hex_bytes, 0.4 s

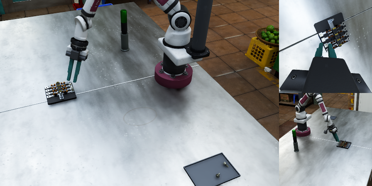R -286 677 926, -28 93 -26, -96 -25 15, 16. Camera 728, 0 63 77, 100 0 0

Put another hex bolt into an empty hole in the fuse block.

A594FF7429638B148ECE5
